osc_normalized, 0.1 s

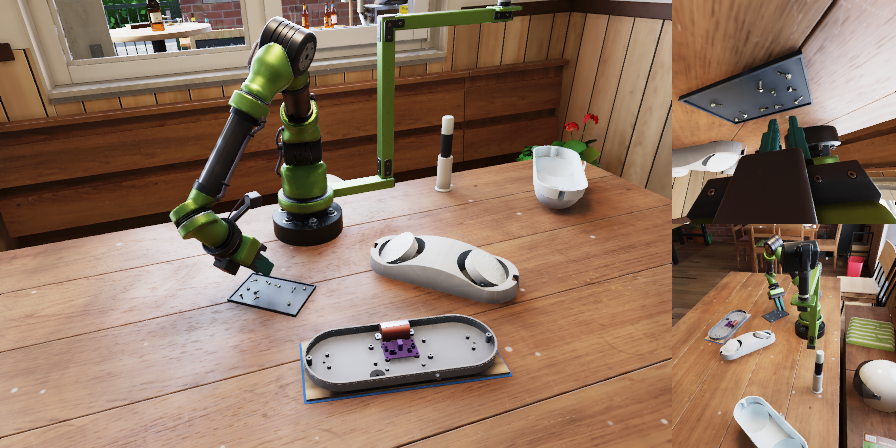R 196 -142 48, -40 46 -79, -76 -65 0, 15. Camera 967 -203 556, -84 24 -49, 30 95 -5

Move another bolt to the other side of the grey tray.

[-0.018, -0.013, -0.004, 0.008, 0.000, -0.179, 0.68]
